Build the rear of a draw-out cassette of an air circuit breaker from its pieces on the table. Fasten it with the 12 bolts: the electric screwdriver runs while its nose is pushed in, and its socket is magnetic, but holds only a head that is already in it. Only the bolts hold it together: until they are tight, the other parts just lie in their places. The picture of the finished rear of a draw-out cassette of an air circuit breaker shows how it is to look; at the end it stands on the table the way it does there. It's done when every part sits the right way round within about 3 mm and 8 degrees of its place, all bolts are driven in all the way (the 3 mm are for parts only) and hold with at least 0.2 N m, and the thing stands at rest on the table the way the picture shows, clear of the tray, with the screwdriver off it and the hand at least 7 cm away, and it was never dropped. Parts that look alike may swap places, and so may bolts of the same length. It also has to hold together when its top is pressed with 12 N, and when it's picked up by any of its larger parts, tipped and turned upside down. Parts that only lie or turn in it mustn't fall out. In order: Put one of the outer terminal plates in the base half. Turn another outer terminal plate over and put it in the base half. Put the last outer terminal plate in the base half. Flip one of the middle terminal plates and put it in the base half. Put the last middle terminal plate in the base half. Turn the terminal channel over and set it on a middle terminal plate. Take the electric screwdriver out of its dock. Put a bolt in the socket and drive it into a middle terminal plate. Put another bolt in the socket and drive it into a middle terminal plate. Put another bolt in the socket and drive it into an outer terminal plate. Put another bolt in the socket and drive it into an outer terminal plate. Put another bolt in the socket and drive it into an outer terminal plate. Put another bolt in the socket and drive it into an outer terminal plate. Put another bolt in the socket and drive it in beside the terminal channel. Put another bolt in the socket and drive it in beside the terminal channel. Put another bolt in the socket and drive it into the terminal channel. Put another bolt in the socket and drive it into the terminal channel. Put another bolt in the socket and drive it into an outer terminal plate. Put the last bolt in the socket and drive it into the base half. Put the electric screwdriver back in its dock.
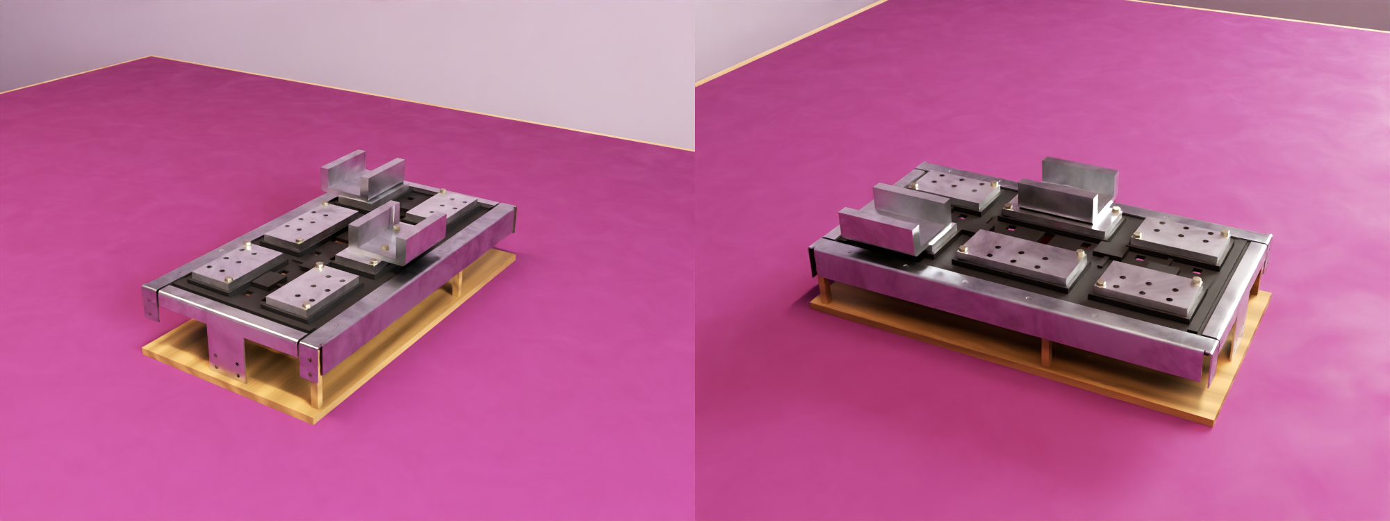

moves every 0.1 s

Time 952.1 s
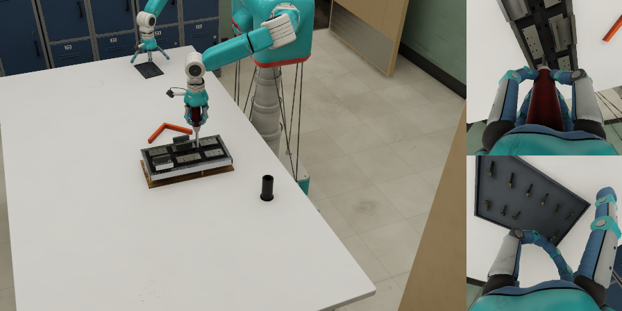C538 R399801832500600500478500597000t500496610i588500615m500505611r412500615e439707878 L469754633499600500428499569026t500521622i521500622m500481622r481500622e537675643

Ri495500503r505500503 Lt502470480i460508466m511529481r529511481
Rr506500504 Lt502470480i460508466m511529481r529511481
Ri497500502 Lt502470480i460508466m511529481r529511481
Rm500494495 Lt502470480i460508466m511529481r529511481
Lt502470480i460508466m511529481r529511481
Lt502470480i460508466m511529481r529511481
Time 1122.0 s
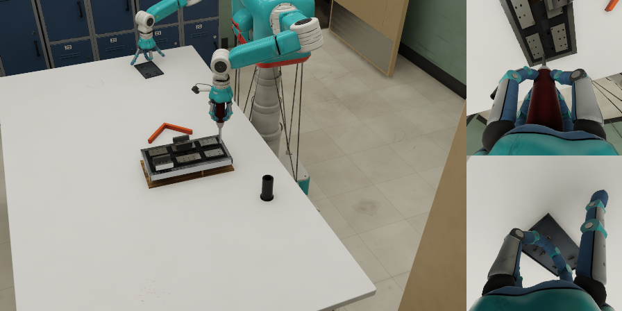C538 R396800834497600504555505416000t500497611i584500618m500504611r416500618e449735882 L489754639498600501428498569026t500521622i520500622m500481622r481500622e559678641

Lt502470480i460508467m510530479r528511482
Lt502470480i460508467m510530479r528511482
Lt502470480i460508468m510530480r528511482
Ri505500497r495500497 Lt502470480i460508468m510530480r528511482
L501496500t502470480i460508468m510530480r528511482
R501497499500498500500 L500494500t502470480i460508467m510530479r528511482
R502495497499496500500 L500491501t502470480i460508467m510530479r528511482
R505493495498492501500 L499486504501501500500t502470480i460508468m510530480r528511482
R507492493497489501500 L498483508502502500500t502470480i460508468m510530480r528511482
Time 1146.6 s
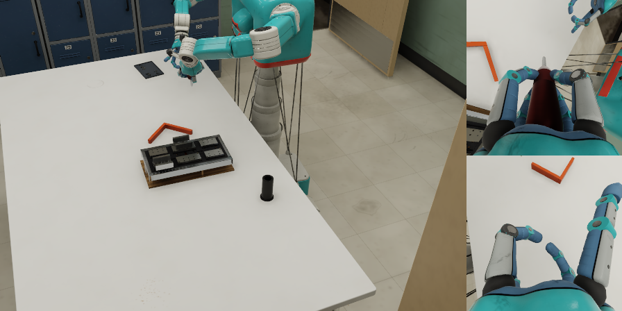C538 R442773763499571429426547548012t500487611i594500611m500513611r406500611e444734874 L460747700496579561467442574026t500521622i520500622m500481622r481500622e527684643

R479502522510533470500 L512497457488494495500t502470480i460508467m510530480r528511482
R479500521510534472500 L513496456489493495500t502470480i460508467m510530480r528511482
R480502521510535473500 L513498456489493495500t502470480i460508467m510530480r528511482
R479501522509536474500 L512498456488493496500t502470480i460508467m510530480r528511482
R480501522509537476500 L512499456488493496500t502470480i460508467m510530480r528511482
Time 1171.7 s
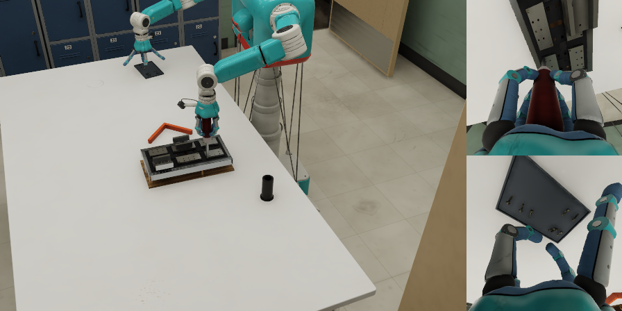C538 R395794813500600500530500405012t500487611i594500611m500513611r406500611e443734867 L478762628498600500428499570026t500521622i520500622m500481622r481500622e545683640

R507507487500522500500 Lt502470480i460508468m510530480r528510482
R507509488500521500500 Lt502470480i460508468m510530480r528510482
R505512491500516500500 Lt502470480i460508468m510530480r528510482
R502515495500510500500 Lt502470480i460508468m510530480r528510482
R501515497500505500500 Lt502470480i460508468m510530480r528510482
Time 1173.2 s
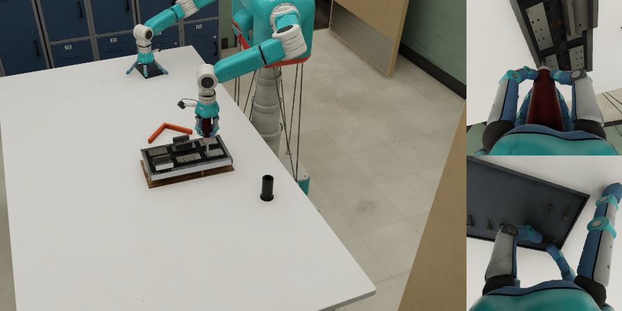C538 R398806808499600499501499400012t500487611i594500611m500512610r406500611e445741862 L478762628498600500428499570026t500521622i520500622m500481622r481500622e545683640

Rm500502502 Lt502470480i460508468m510530480r528510482
Lt502470480i460508468m510530480r528510482
Lt502470480i460508468m510530480r528510482
Lt502470480i460508468m510530480r528510482
R501501499 Lt502470480i460508468m510530480r528510482
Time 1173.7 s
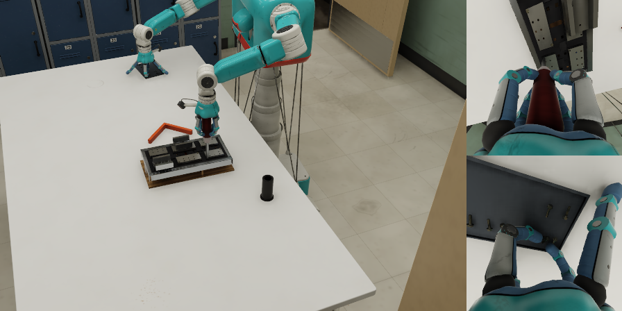C538 R398806808499600499501499400012t500487611i594500611m500512610r406500611e445741862 L478762628498600500428499570026t500521622i520500622m500481622r481500622e545683640

Rm500503503 Lt502470480i460508468m510530480r528510482
Lt502470480i460508468m510530480r528510482
Lt502470480i460508468m510530480r528510482
Lt502470480i460508467m510530480r528510482
Lt502470480i460508467m510530480r528510482
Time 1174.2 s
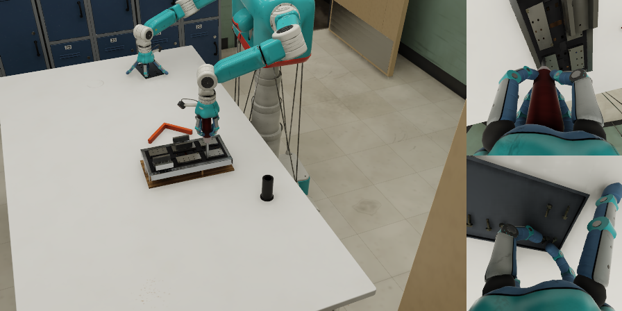C538 R398806808499600499501499400012t500487611i594500611m500512610r406500611e445742861 L478762628498600500428499570026t500521622i520500622m500481622r481500622e545683640

Rm500504504 Lt502470480i460508468m510530480r528510482
Lt502470480i460508468m510530480r528510482
Rm500505504 Lt502470480i460508468m510530480r528510482
Lt502470480i460508467m510530480r528510482
Lt502470480i460508467m510530480r528510482
Lt502470480i460508468m510530480r528510482
R500502500m500506504 Lt502470480i460508468m510530480r528510482
Lt502470480i460508468m510530480r528510482
Lt502470480i460508467m510530480r528510482
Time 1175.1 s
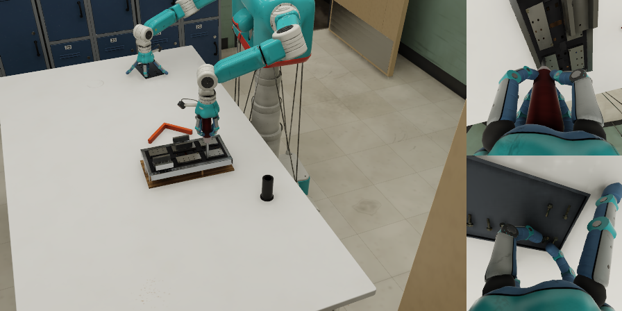C538 R397806808499600499501499400012t500487611i594500611m500513611r406500611e445741861 L478762628498600500428499570026t500521622i520500622m500481622r481500622e545683640

Lt502470480i460508467m510530480r528510482
Lt502471480i460508468m510530480r528510482
R501500500501500500500m500502502 Lt502471480i460508468m510530480r528510482
Lt502470480i460508467m510530480r528510482
Lt502470480i460508467m510530480r528510482
Lt502471480i460508467m510530480r528510482
Lt502471480i460508468m510531480r528510482
Rm500501502 Lt502470480i460508468m510530480r528510482
Lt502470480i460508467m510530480r528510482
Lt502470480i460508467m510530480r528510482
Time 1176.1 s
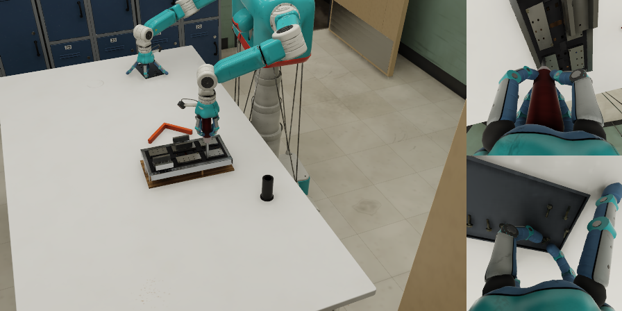C538 R398807808499600500501500400014t500487611i594500611m500514612r406500611e445742861 L478762628498600500428499570026t500521622i520500622m500481622r481500622e545683640

Rm500501501 Lt502471480i460508467m510531480r528510482
Lt502471480i460508468m510531480r528510482
Lt502471480i460508468m510531480r528510482
Rm500500501 Lt502470480i460508467m510530480r528510482
Lt502470480i460508467m510530480r528510482
Lt502471480i460508467m510531480r528510482
Lt502471480i460508467m510531480r528510482
Lt502471480i460508467m510531480r528510482
Lt502471480i460508467m510531480r528510482
Lt502471480i460508467m510531480r528510482
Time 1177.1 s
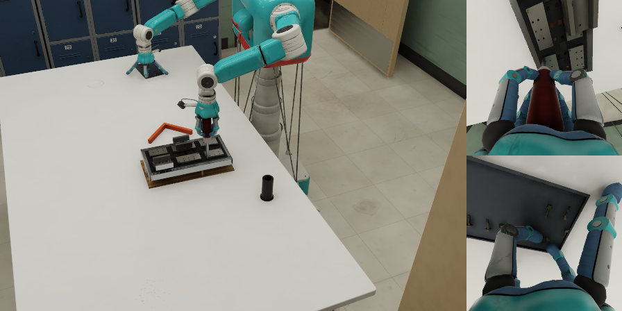C538 R398807808499600500501500400013t500487611i594500611m500513612r406500611e445742861 L478762628498600500428499570026t500521622i520500622m500481622r481500622e545683640

Rm500500501 Lt502471480i460508467m510531480r528510482
Lt502471480i460508467m510531480r528510482
Lt502471480i460508467m510531480r528510482
Lt502471480i460508467m510531480r528510482
Lt502471480i460508467m510531480r528510482
Rm500501500 Lt502471480i460508467m510531480r528510482
Lt502471480i460508467m510531480r528510482
Lt502471480i460508467m510531480r528510482
Lt502471480i460508467m510531480r528510482
Lt502471480i460508467m510531480r528510482
Lt502471480i460508467m510531480r528510482
Rt500499500m500500501 Lt502471480i460508467m510531480r528510482
Lt502471480i460508467m510531480r528510482
Rt500501500i502500498m500499500 Lt502471480i460508467m510531480r528510482
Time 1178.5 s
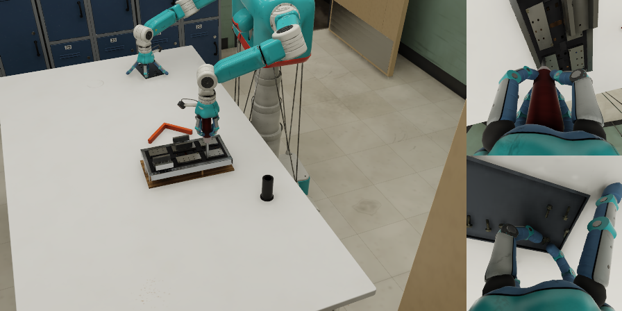C538 R398807808499600500501500400013t500487611i594500611m500513611r406500611e445742861 L478762628498600500428499570026t500521622i520500622m500481622r481500622e545683640

R500500500t500505500m500495500 Lt502471480i460508467m510531480r528510482
R500501500r498500498 Lt502471480i460508467m510531480r528510482
Rt500505500m500495500 Lt502471480i460508467m510531480r528510482
Rt500504500m500496500 Lt502471480i460508467m510531480r528510482
Rt500502501m500498501 Lt502471480i460508467m510531480r528510482
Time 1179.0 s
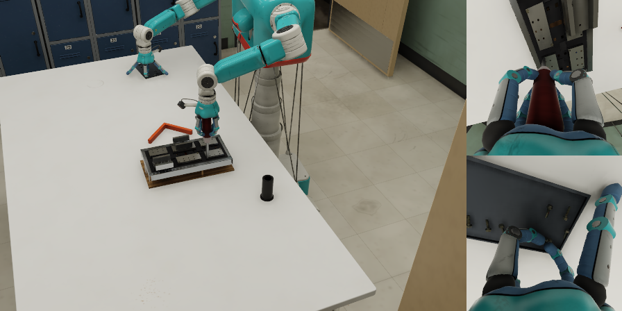C538 R398807808499600500501500400002t500493611i593500611m500508611r407500611e445742861 L478762628498600500428499570026t500521622i520500622m500481622r481500622e545683640

Rt500502498m500495497r498500498 Lt502471480i460508467m510531480r528510482
Ri501500499r499500499 Lt502471480i460508467m510531480r528510482
Rt500503497m500494496 Lt502471480i460508467m510531480r528510482
Rt500503498m500495497r499500499 Lt502471480i460508467m510531480r528510482
Rt500503499i501500499 Lt502471480i460508467m510531480r528510482
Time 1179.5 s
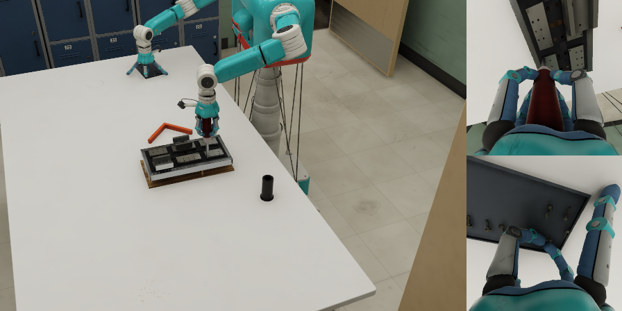C538 R398807808499600500501500400001t500493610i592500612m500507610r408500612e445742861 L478762628498600500428499570026t500521622i520500622m500481622r481500622e545683640

Lt502471480i460508467m510531480r528510482
R501497500 Lt502471480i460508467m510531480r528510482
Lt502471480i460508467m510531480r528510482
R500501500t500503498m500494496 Lt502471480i460508467m510531479r528510482
Rt500504498i502500499m500493496r499500499 Lt502471480i460508467m510531479r528510482
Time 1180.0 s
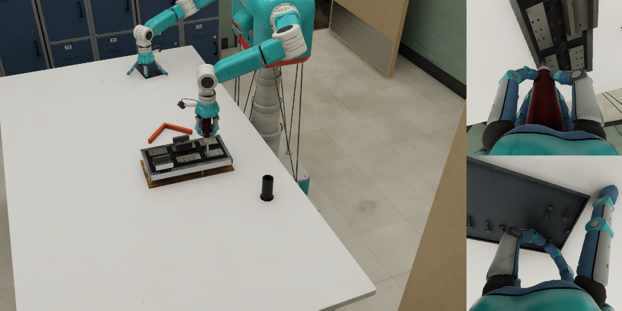C538 R398807808499600500501500400001t500493610i591500613m500508610r409500613e445742861 L478762628498600500428499570026t500521622i520500622m500481622r481500622e545683640

R501498499m500492495 Lt502471480i460508467m510531480r528510482
Rt500505497i501500499 Lt502471480i460508467m510531480r528510482
Rm500491493 Lt502471480i460508467m510531480r528510482
R500499500t500506495i498500501m500490492r498500498 Lt502471480i460508467m510531479r528510482
Ri497500502m500489491r498500499 Lt502471480i460508467m510531479r528510482
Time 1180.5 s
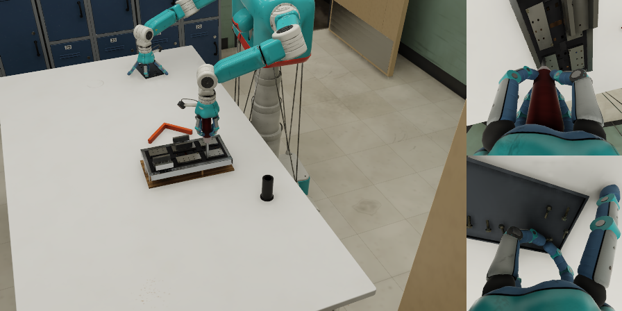C538 R398807808499600500501500400001t500494610i591500613m500508611r411500615e445742861 L478762628498600500428499570026t500521622i520500622m500481622r481500622e545683640

Rt500507495i496500503m500488491 Lt502471480i460508467m510531480r528510482
Ri496500503m500487490 Lt502471480i460508467m510531480r528510482
Rt500508494m500487489r499500499 Lt502471480i460508467m510531479r528510482
Ri497500502m500486489r501500501 Lt502471480i460508467m510531479r528510482
Ri497500502m500485488r502500502 Lt502471480i460508467m510531479r528510482
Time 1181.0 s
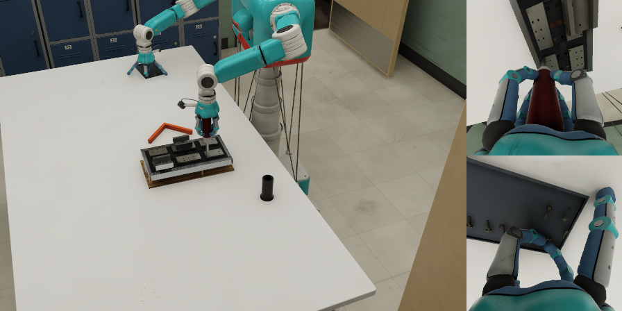C538 R398807808500600500501500400000t500494610i588500615m500508611r409500613e445742861 L478762628498600500428499570026t500521622i520500622m500481622r481500622e545683640

Rt500509493m500485487 Lt502471480i460508467m510531479r528510482
Ri496500502m500484486r501500501 Lt502471480i460508467m510531479r528510482
Rt500510492m500483485 Lt502471480i460508467m510531479r528510482
Ri495500503 Lt502471480i460508467m510531479r528510482
Rt500511491i496500503m500482484 Lt502471480i460508467m510531479r528510482
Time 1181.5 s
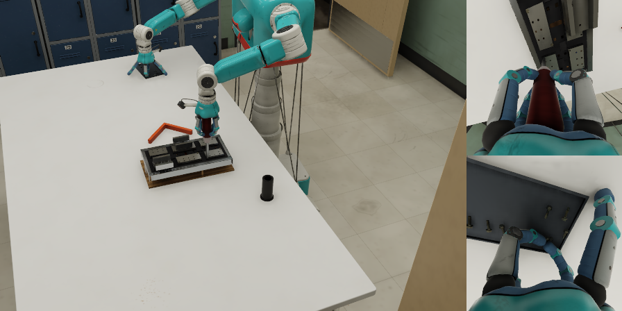C538 R398807808500600500501500400000t500494610i587500615m500507611r411500614e445742861 L478762628498600500428499570026t500521622i520500622m500481622r481500622e545683640

Rm500481483r501500501 Lt502471480i460508467m510531479r528510482
Ri495500503 Lt502471480i460508467m510531479r528510482
Lt502471480i460508467m510531479r528510482
R500498499 Lt502471480i460508467m510531479r528510482
R500497499i495500503m500481482 Lt502471480i460508467m510531479r528510482
R500494500 Lt502471480i460508467m510531479r528510482
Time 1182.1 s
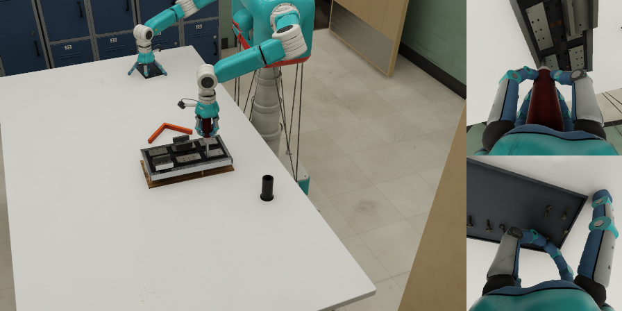C538 R398806808500600500501500400000t500494610i585500617m500507611r412500615e445741861 L478762628498600500428499570026t500521622i520500622m500481622r481500622e545683640

R500491500 Lt502471480i460508467m510531479r528510482
R500491499 Lt502471480i460508467m510531479r528510482
R500493499t500511491m500480481 Lt502471480i460508467m510531479r528510482
R500496499t500512490i499500501m500480480r501500500 Lt502471480i460508467m510531479r528510482
Rm500479479r501500501 Lt502471480i460508467m510531479r528510482
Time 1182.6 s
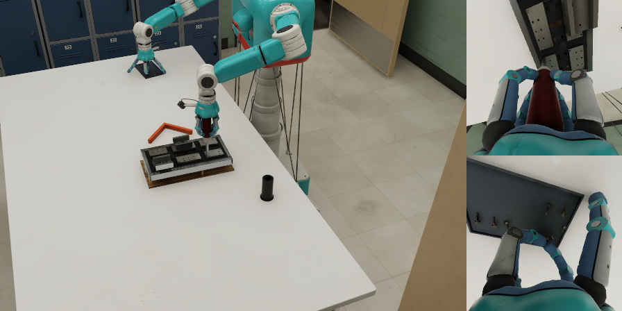C538 R398803808499600500501500400000t500496609i582500619m500505609r412500616e445740862 L478762628498600500428499570026t500521622i520500622m500481622r481500622e545683640

Rt500512490i498500501m500481483 Lt502471480i460508467m510531479r528510482
Rt500512490m500482483r503500502 Lt502471480i460508467m510531479r528510482
Rm500481482r502500501 Lt502471480i460508467m510531479r528510482
Rt500513488i499500500m500480480 Lt502471480i460508467m510531479r528510482
Ri499500501m500479479r502500501 Lt502471480i460508467m510531479r528510482
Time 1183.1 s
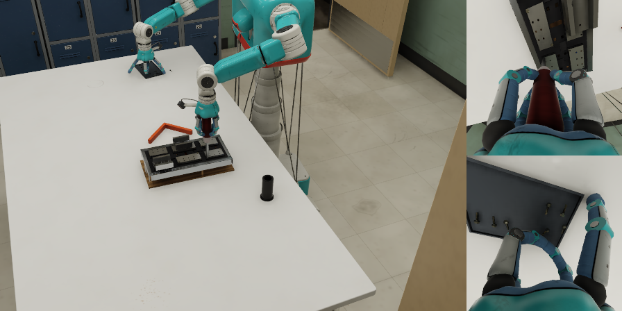C538 R398803808499600500501500400000t500497609i579500620m500504609r415500617e445740862 L478762628498600500428499570026t500521622i520500622m500481622r481500622e545683640

Rt500514487i499500501m500479478r504500502 Lt502471480i460507467m510531479r528510482
Ri498500501m500478477 Lt502471480i460507467m510531479r528510482
Rt500515486r504500502 Lt502471480i460507467m510531479r528510482
Rt500515485m500477475r505500502 Lt502471480i460507467m510531479r528510482
Rt500516485i499500500r505500502 Lt502471480i460507467m510531479r528510482
Ri499500501r504500502 Lt502471480i460507467m510531479r528510482
Lt502471480i460507467m510531479r528510482
Ri499500501m500476474r502500501 Lt502471480i460507467m510531479r528510482
Rt500516484i499500500 Lt502471480i460507467m510531479r528510482
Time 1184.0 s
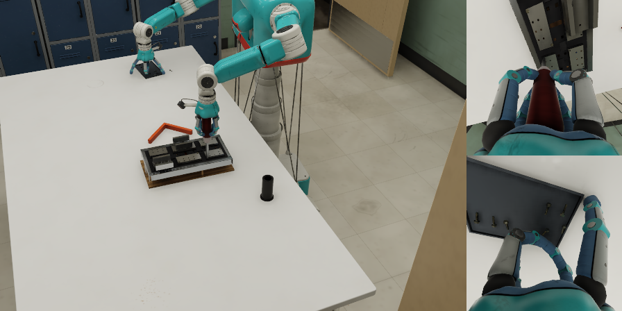C538 R398803808499600500501500400000t500497610i575500622m500504610r425500622e445740862 L478762628498600500428499570026t500521622i520500622m500481622r481500622e545683640

Ri500500499 Lt502471480i460507467m510531479r528510482
Lt502471480i460507467m510531479r528510482
Ri499500500 Lt502471480i460507467m510531479r528510482
Ri500500501 Lt502471480i460507467m510531479r528510482
Lt502471480i460507467m510531479r528510482
Lt502471480i460507467m510531479r528510482
Ri500500499 Lt502471480i460507467m510531479r528510482
Ri501500499 Lt502471480i460507467m510531479r528510482
Ri501500499 Lt502471480i460507467m510531479r528510482
Ri499500500 Lt502471480i460507467m510531479r528510482
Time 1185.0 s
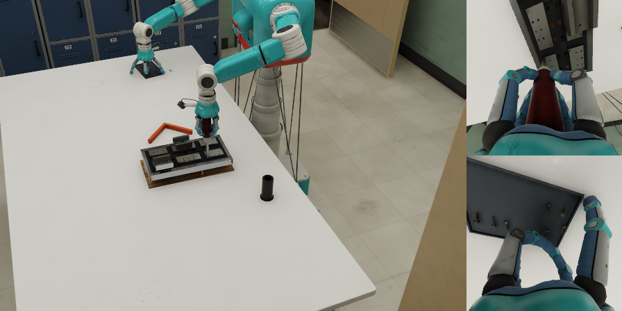C538 R398803808499600500501500400000t500497610i575500622m500504610r425500622e445740862 L478762628498600500428499570026t500521622i520500622m500481622r481500622e545683640

Ri499500500 Lt502471480i460507467m510531479r528510482
Lt502471480i460507467m510531479r528510482
Lt502471480i460507467m510531479r528509482
Lt502471480i460507467m510531479r528509482
Lt502471481i460507467m510531480r528509482
Lt502471481i460507467m510531480r528509482
Lt502471480i460507467m510531479r528509482
Lt502471480i460507467m510531479r528509482
Lt502471480i460507467m510531479r528509482
Lt502471480i460507467m510531479r528509482
Lt502471481i460507467m510531480r528509482
Lt502471481i460507467m510531480r528509482
Lt502471480i460507467m510531479r528509482
Lt502471480i460507467m510531479r528509482
Lt502471480i460507467m510531479r528509482
Lt502471481i460507467m510531480r528509482
Lt502471481i460507467m510531480r528509482
Lt502471480i460507467m510531479r528509482
Lt502471480i460507467m510531479r528509482
Lt502471480i460507467m510531479r528509482
Lt502471481i460507467m510531480r528509482
Lt502471481i460507467m510531480r528509482
Lt502471480i460507467m510531479r528509482
Lt502471480i460507467m510531479r528509482
Lt502471480i460507467m510531479r528509482
Lt502471481i460507467m510531479r528509482
Lt502471481i460507467m510531479r528509482
Lt502471481i460507467m510531480r528509482
Lt502471480i460507467m510531479r528509482
Lt502471480i460507467m510531479r528509482
Lt502471481i460507467m510531479r528509482
Lt502471481i460507467m510531479r528509482
Lt502471481i460507467m510531479r528509482
Lt502471480i460507467m510531479r528509482
Rt500513487i503500499m500479479r497500499 Lt502471480i460507467m510531479r528509482
Rt500503495i510500495m500492491r490500495 Lt502471481i460507467m510531479r528509482
Rt500492501i515500491m500505500r483500490 Lt502471481i460507467m510531479r528509482
Rt500490501i514500491m500509501r485500490 Lt502471481i460507467m510531479r528509482
Rt500492502i511500493r489500492 Lt502471481i460507467m510531479r528509482
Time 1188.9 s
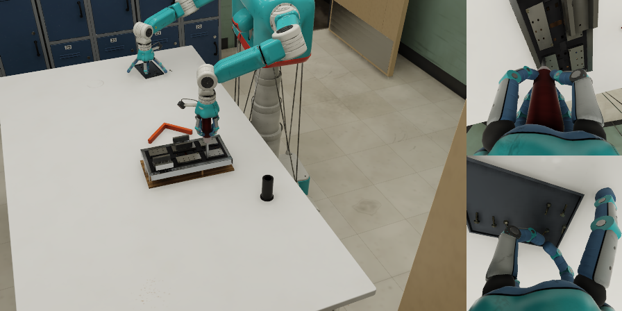C538 R398803808499600500501500400006t500490610i589500614m500509610r409500613e445740862 L478762628498600500428499570026t500521622i520500622m500481622r481500622e545683640

Ri507500495m500506502r493500494 Lt502471481i460507467m510531479r528509482
Ri505500496 Lt502471481i460507467m510531479r528509482
Lt502471481i460507467m510531479r529509482
Lt502471481i460507467m510531479r529509482
Lt502471481i460507467m510531479r528509482
Lt502471481i460507467m510531479r528509482
Lt502471481i460507467m510531479r528509482
Lt502471481i460507467m510531479r529509482
Lt502471481i460507467m510531479r529509482
Lt502471481i460507467m510531479r529509482
Lt502471481i460507467m510531479r528509482
R500497500 Lt502471481i460507467m510531479r528509482
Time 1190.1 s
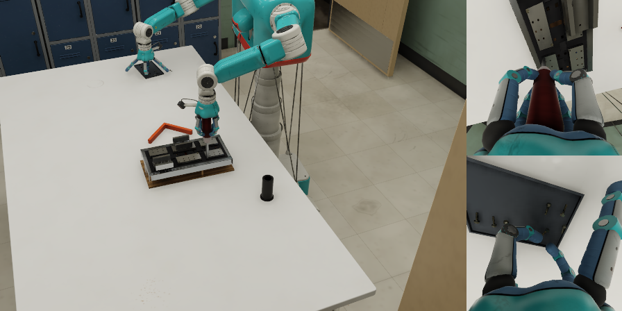C538 R398803808499600500501500400012t500487611i596500609m500513611r404500608e445740862 L478762628498600500428499570026t500521622i520500622m500481622r481500622e545683640

R500494500 Lt502471481i460507467m510531479r529509482
R500489499 Lt502471481i460507467m510531479r529509482
R500485499 Lt502471481i460507467m510531479r529509482
R500482500 Lt502471481i460507467m510531479r529509482
R500480500 Lt502471481i460507467m510531479r529509482
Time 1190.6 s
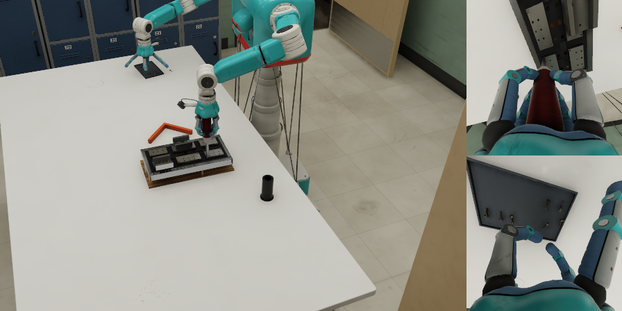C538 R398797808499600500501500400012t500487611i596500609m500513611r404500608e444738864 L478762628498600500428499570026t500521622i520500622m500481622r481500622e545683640

R500483499 Lt502471481i460507467m510531479r529509482
R500488499 Lt502471481i460507467m510531479r529509482
R501493500 Lt502471481i460507467m510531479r529509482
R500496500 Lt502471481i460507467m510531479r529509482
R500498499 Lt502471481i460507467m510531479r529509482
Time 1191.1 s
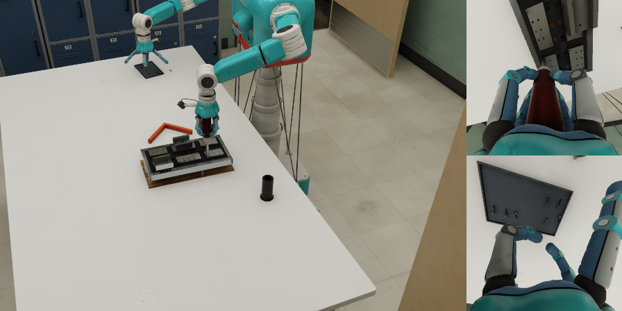C538 R398793808499600500501500400012t500487611i596500609m500513611r404500608e443736865 L478762628498600500428499570026t500521622i520500622m500481622r481500622e545683640

Lt502471481i460507467m510531479r529509482
Lt502471481i460507467m510531479r529509482
Lt502471481i460507467m510531479r529509482
Lt502471481i460507467m510531479r529509482
Lt502471481i460507467m510531479r529509482
L502505500t502471481i460507467m510531479r529509482
L502504500t502471481i460507467m510531479r529509482
L501501500t502471481i460507467m510531479r529509482
L501498501t502471481i460507467m510531479r529509482
L501492501t502471481i460507467m510531479r529509482
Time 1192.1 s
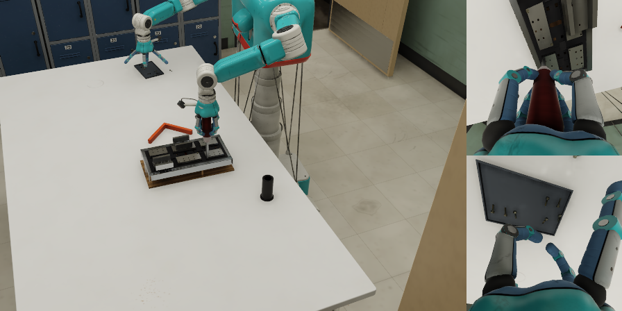C538 R398793808500600500501500400012t500487611i596500609m500513611r404500608e443736865 L478761628498600500428499570026t500521622i520500622m500481622r481500622e546683640

L501486501t502471481i460507467m510531479r529509482
L500482501t502471481i460507467m510531480r529509482
L501479502t502471480i460507467m510531479r529509481
L501484501t502471480i460507467m510531479r529509481
L501489500t502471481i460507467m510531479r529509481
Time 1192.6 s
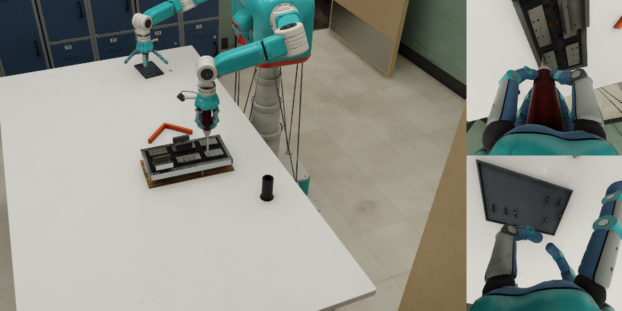C538 R398793808500600500501500400012t500487611i596500609m500513611r404500608e443736865 L478755628499600501428499570026t500521622i520500622m500481622r481500622e547681640

Lt502471481i460507467m510531479r529509481
Lt502471481i460507467m510531479r529509481
Lt502471481i460507467m510531479r529509481
L500497500t502471481i460507467m510531479r529509481
Lt502471481i460507467m510531479r529509481
Lt502471481i460507467m510531479r529509481
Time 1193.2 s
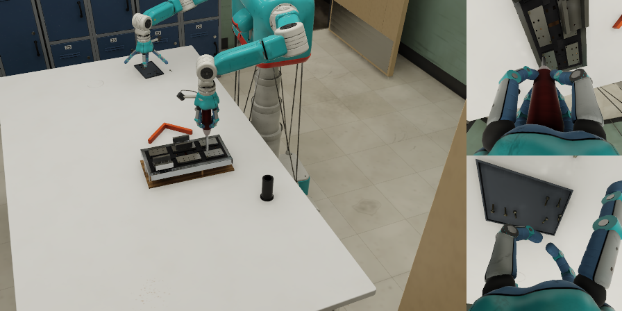C538 R398793808500600500501500400012t500487611i596500609m500513611r404500608e443736865 L478754628499600501428499570027t500521622i520500622m500481622r481500622e548681640

Lt502471481i460507467m510531479r529509481
Lt502471481i460507467m510531479r529509481
Lt502471481i460507467m510531479r529509481
Lt502471481i460507467m510531479r529509481
Lt502471481i460507467m510531479r529509481
Lt502471481i460507467m510531479r529509481
Lt502471481i460507467m510531479r529509481
Lt502471481i460507467m510531479r529509481
Lt502471481i460507467m510531479r529509481
Lt502471481i460507467m510531479r529509481
Lt502471481i460507467m510531479r529509481
Lt502471481i460507467m510531479r529509481
Lt502471481i460507467m510531479r529509481
Lt502471481i460507467m510531479r529509481
Lt502471481i460507467m510531479r529509481
Lt502471481i460507467m510531479r529509481
Lt502471481i460507467m510531479r529509481
Lt502471481i460507467m510531479r529509481
Lt502471481i460507467m510531479r529509481
Lt502471481i460507467m510531479r529509481
Lt502471481i460507467m510531479r529509481
Lt502471481i460507467m510531479r529509481
Lt502471481i460507467m510531479r529509481
Lt502471481i460507467m510531479r529509481
Lt502471481i460507467m510531479r529509481
Lt502471481i460507467m510531479r529509481
Lt502471481i460507467m510531479r529509481
Lt502471481i460507467m510531479r529509481
Lt502471481i460507467m510531479r529509481
Lt502471481i460507467m510531479r529509481
Lt502471481i460507467m510531479r529509481
Lt502471481i460507467m510531479r529509481
Lt502471481i460507467m510531479r529509481
Lt502471481i460507467m510531479r529509481
Lt502471481i460507467m510531479r529509481
Lt502471481i460507467m510531479r529509481
Lt502471481i460507467m510531479r529509481
Lt502471481i460507467m510531479r529509481
Lt502471481i460507467m510531479r529509481
Lt502471481i460507467m510531479r529509481
Lt502471481i460507467m510531479r529509481
R500498502500498500500 Lt502471481i460507467m510531479r529509481
R499498503500494500500 Lt502471481i460507467m510531479r529509481
R497498506500487500500 Lt502471481i460507467m510531479r529509481
R496499508500480500500 Lt502471481i460507467m510531479r529509481
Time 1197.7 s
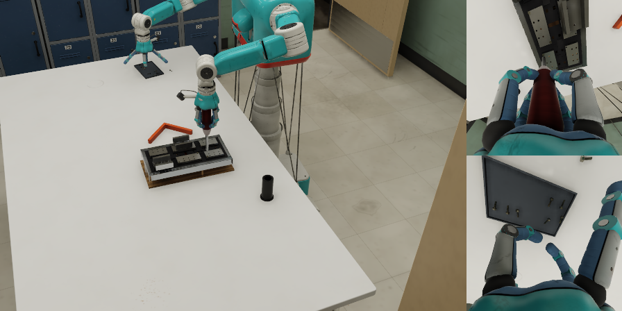C538 R397793809500600500511500401012t500487611i596500609m500513611r404500608e443736865 L478754628499600501428499570027t500521622i520500622m500481622r481500622e547681640

R495499511500473500500 Lt502471481i460507467m510531479r529509481
R493498513500466500500 Lt502471481i460507467m510531479r529509481
R491498515500463500500 L501497501t502471481i460507467m510531479r529509481
R492499516500462500500 Lt502471481i460507467m510531479r529509481
R492498515500466500500 Lt502471481i460507467m510531479r529509481
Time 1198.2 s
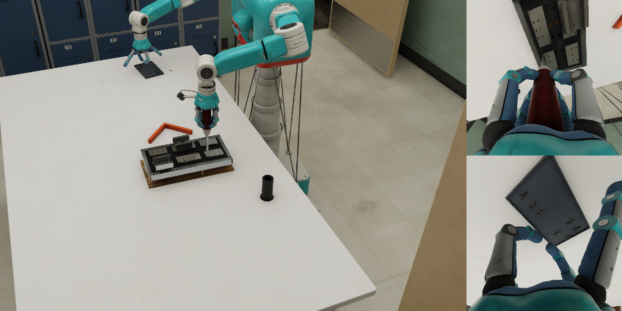C538 R393793816500600500567500426012t500487611i596500609m500513611r404500608e442732869 L478754628499600501428499570027t500521622i520500622m500481622r481500622e548681640

R494498513500471500500 Lt502471481i460507467m510531479r529509481
R496498509500478500500 Lt502471481i460507467m510531479r529509481
R497498506500485500500 Lt502471481i460507467m510531479r529509481
R498498503500492500500 Lt502471481i460507467m510531479r529509481
Lt502471481i460507467m510531479r529509481
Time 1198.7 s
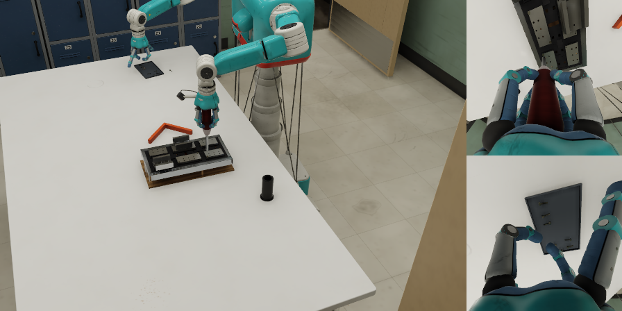C538 R390793820500600500589500454012t500487611i596500609m500513611r404500608e441729871 L478754628499600501428499570027t500521622i520500622m500481622r481500622e548681640

Lt502471481i460507467m510531479r529509481
Lt502471481i460507467m510531479r529509481
Lt502471481i460507467m510531479r529509481
Lt502471481i460507467m510531479r529509481
R501498501 Lt502471481i460507467m510531479r529509481
Lt502471481i460507467m510531479r529509481
Lt502471481i460507467m510531479r529509481
Lt502471481i460507467m510531479r529509481
Lt502471481i460507467m510531479r529509480
Lt502471481i460507467m510531479r529509480
Lt502471481i460507467m510531479r529509480
Lt502471481i460507467m510531479r529509481
Lt502471481i460507467m510531479r529509481
Lt502471481i460507467m510531479r529509481
Lt502471481i460507467m510531479r529509481
Lt502471481i460507467m510531479r529509481
Lt502471481i460507467m510531479r529509481
Lt502471481i460507467m510531479r529509481
Lt502471481i460507467m510531479r529509481
Lt502471481i460507467m510531479r529509480
Lt502471481i460507467m510531479r529509480
Lt502471481i460507467m510531479r529509481
Lt502471481i460507467m510531479r529509481
Lt502471481i460507467m510531479r529509480
Lt502471481i460507467m510531479r529509480
Lt502471481i460507467m510531479r529509480
Lt502471481i460507467m510531479r529509480
Lt502471481i460507467m510531479r529509480
Lt502471481i460507467m510531479r529509480
Lt502471481i460507467m510531479r529509480
Lt502471481i460507467m510531479r529509480
Lt502471481i460507467m510531479r529509480
Lt502471481i460507467m510531479r529509480
Lt502471481i460507467m510531479r529509480
Lt502471481i460507467m510531479r529509480
Lt502471481i460507467m510531479r529509480
Lt502471481i460507467m510531479r529509480
Lt502471481i460507467m510531479r529509480
Lt502471481i460507467m510531479r529509480
Lt502471481i460507467m510531479r529509480
Lt502471481i460507467m510531479r529509480
Lt502471481i460507467m510531479r529509480
Lt502471481i460507467m510531479r529509480
Lt502471481i460507467m510531479r529509480
Lt502471481i460507467m510531479r529509480
Lt502471481i460507467m510531479r529509480
Lt502471481i460507467m510531479r529509480
Lt502471481i460507467m510531479r529509480
Lt502471481i460507467m510531479r529509480
R501498500 Lt502471481i460507467m510531479r529509480
R503498499500504500500 Lt502471481i460507467m510531479r529509480
R506498498500509500500 Lt502471481i460507467m510531479r529509480
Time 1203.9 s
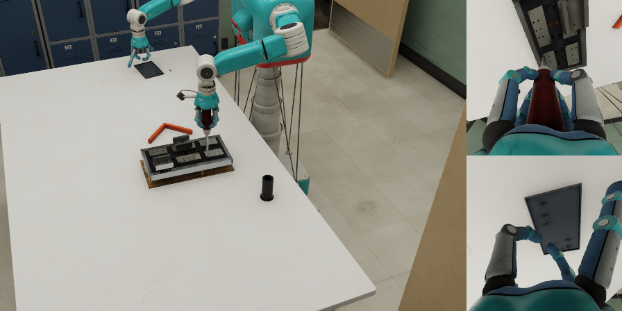C538 R391793820500600500588500452012t500487611i596500609m500513611r404500608e442730871 L478754628499600501428499570026t500521622i520500622m500481622r481500622e548681640

R511497497500518500500 Lt502471481i460507467m510531479r529509480
R515497495500527501500 Lt502471481i460507467m510531479r529509480
R520497493500536501500 Lt502471481i460507467m510531479r529509480
R524498492500541500500 Lt502471481i460507467m510531479r530509480
R523498493500540500500 Lt502471481i460507467m510531479r530509480
